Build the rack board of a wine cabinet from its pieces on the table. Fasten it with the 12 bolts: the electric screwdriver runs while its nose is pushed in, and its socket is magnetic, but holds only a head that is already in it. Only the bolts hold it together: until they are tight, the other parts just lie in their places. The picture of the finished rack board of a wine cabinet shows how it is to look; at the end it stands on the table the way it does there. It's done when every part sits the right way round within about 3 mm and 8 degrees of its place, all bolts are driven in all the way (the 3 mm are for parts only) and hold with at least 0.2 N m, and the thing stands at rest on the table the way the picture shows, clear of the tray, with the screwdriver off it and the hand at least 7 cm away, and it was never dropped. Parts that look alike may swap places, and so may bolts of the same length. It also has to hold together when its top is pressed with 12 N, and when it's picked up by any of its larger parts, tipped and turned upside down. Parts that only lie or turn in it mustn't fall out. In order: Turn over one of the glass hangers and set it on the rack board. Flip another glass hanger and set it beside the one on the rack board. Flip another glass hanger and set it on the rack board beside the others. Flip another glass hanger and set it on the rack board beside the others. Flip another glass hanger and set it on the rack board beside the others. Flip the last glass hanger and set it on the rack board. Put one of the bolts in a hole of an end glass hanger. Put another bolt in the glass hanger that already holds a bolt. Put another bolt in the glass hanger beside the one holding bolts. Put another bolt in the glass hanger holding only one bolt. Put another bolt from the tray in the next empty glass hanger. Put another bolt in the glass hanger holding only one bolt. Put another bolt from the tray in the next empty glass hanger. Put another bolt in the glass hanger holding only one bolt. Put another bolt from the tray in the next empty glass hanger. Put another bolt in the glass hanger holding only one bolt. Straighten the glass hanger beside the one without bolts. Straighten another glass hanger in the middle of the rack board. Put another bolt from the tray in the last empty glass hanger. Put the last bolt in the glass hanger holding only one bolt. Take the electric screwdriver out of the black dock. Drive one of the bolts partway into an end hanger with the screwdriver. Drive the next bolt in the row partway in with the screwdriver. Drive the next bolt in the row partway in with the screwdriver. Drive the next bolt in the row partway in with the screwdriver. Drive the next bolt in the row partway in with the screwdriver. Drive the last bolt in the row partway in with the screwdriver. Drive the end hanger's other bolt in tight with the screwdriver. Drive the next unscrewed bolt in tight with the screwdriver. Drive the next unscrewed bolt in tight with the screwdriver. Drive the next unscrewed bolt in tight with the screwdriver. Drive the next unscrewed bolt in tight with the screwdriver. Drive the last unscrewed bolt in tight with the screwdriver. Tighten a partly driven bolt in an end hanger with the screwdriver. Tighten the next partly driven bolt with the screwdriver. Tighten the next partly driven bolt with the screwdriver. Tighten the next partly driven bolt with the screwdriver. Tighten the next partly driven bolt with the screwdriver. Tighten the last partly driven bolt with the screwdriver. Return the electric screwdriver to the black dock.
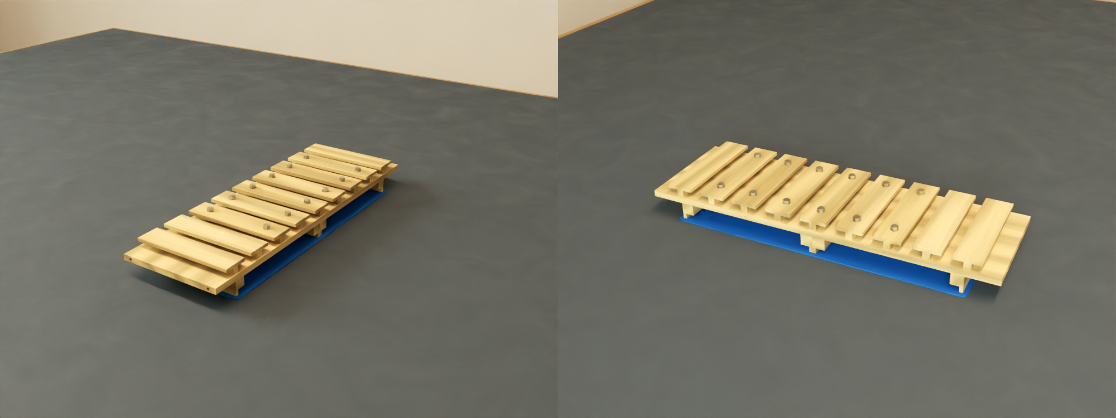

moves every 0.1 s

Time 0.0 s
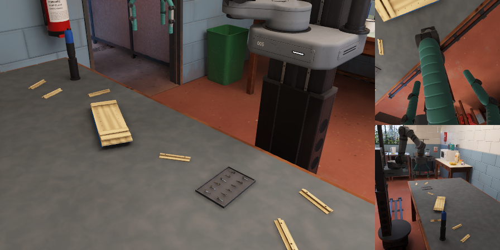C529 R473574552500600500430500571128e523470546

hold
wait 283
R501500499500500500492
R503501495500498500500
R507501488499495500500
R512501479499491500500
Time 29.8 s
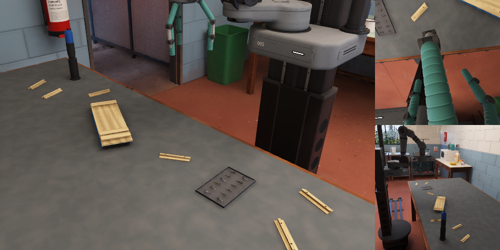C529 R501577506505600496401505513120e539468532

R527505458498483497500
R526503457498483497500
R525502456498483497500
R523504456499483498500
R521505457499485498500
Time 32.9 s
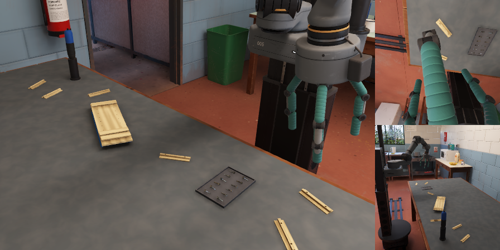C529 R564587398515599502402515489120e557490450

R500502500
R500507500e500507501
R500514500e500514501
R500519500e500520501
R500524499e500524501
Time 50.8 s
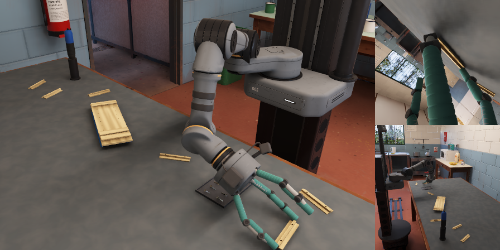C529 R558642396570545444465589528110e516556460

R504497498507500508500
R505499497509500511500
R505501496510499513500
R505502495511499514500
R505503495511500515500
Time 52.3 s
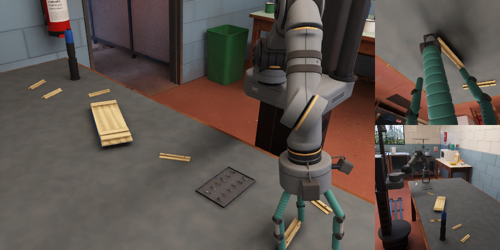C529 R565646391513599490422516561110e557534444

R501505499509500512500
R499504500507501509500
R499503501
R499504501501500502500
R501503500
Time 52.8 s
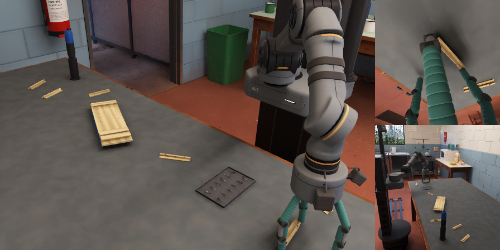C529 R565648390502600498422503562111e565538439

R502503499
R504503498
R504503498
R503503498
R502503499
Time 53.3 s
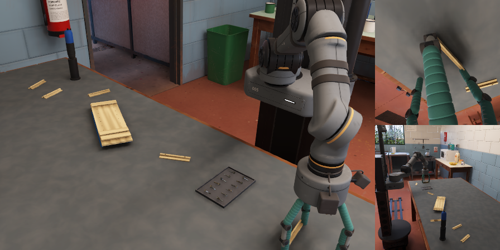C529 R566649389502600498422503562111e566539438

R502504499
R503504499
R502505499
R501504499
hold
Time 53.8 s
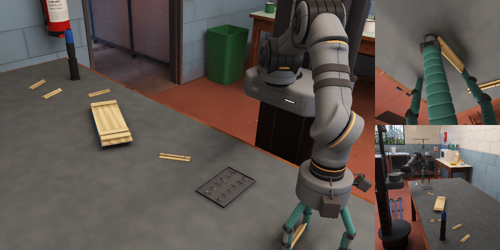C529 R567650389502600498421503562111e566541437

R500501500500500500508
hold
hold
hold
R500500500499500499500
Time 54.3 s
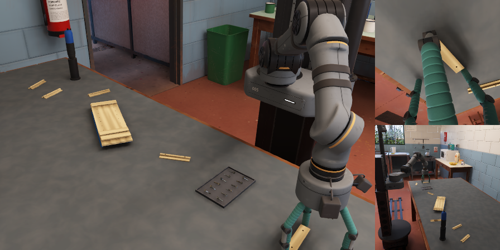C529 R567651389502600498421503562119e566541437

R501498500497500496500
R501496500495500494500
R499495500495500494500
R499497499496500494500
R500499499
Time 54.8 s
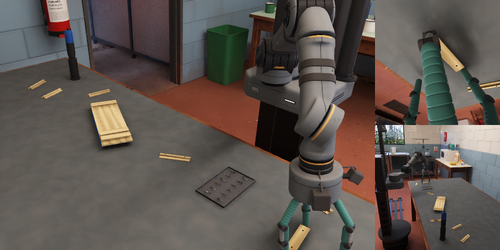C529 R567649389511599491422515561119e562538440

hold
hold
hold
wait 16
R501499499499500500500
hold
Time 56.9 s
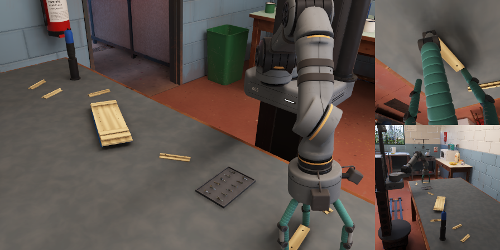C529 R568649388512599490422515561119e561537441

hold
R500501500500500500489
hold
hold
hold
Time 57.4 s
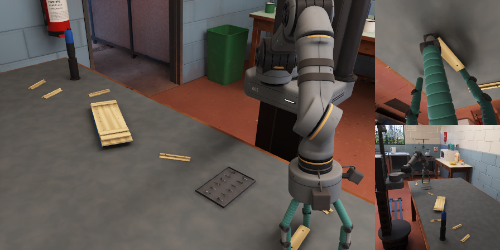C529 R568649388512599490422516561110e561537441

hold
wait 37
R500498501
R500495501
R500490501
R499487502
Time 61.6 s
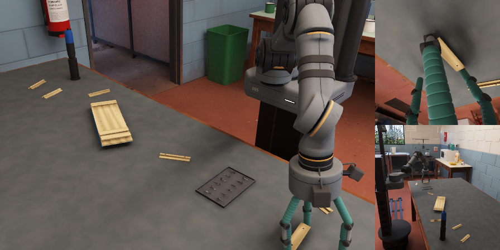C529 R568647389512599490422516561110e561536442

R495487506500501500500
R489488512
R481489520501502500500
R474490528501502500500
R469492533500503500500
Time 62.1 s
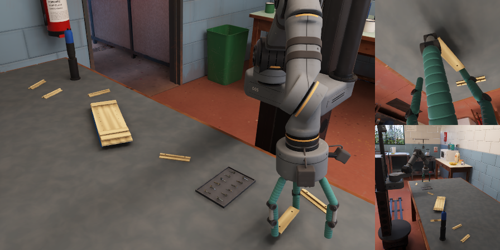C529 R560641397511599490424515563110e556529449

R467494535500503500500
R467497536501503501500
R467499537501503501500
R467497537501504500500
R467494536501504500500
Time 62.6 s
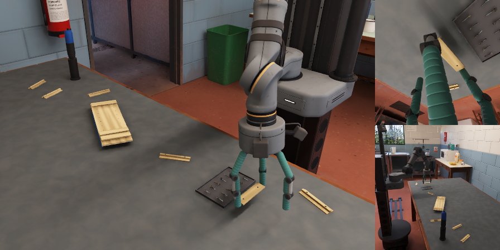C529 R542638416510599488428515568110e545521463

R466494536501504500500
R465496537501503500500
R465497536501503500500
R466497535502504500500
R467497535502504500500
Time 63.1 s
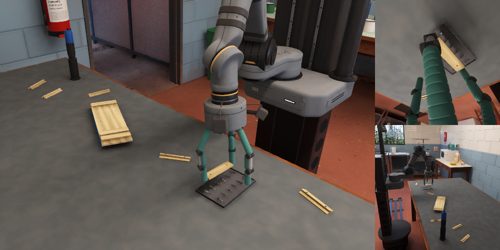C529 R524636436509599488433515572110e534516477

R466497536501503501500
R465498537501504500500
R464497537501504500500
R465498536501504500500
R464498535500504500500
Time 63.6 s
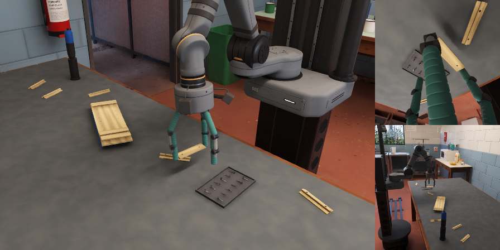C529 R505634455509599488438514577110e523515491

R464496534500504500500
R465495535501504500500
R467495536501504501500
R468495536500504501500
R467496537500504500500
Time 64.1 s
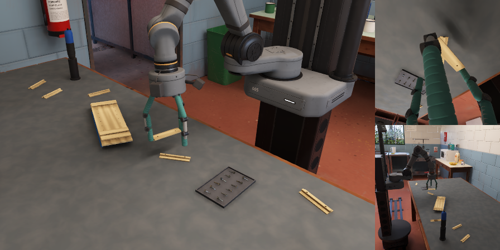C529 R487632474508599487444515581110e514515505

R466498537501504500500
R466498537501504500500
R465497536500504500500
R465496536500504500500
R466497535500504500500
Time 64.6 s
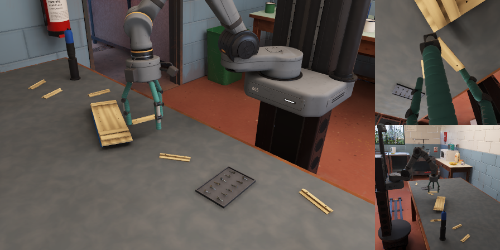C529 R468630494508599487450515585110e504517518

R466496535500504501500
R466495535500504501500
R466495536500505500500
R466495535500505500500
R466496535500504501500
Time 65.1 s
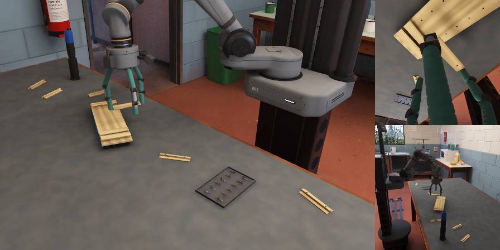C529 R450627513507599486457516589110e495523529

R466498535500504501500
R466498537500504501500
R466498539500504501500
R470497535500504501500
R475497528500504501500
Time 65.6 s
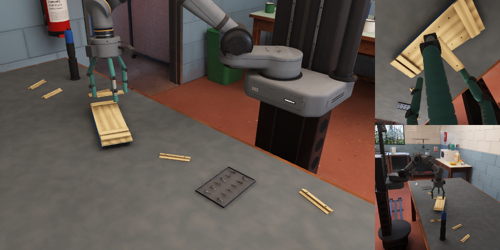C529 R433626533506599485463516592110e484533541

R481497519500503501500
R486497512
R492498506500501501500
hold
hold
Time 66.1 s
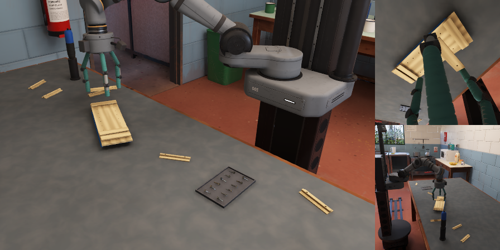C529 R427625539504599485466516593110e480538545

hold
hold
hold
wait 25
R500503500
R500508500499500499500
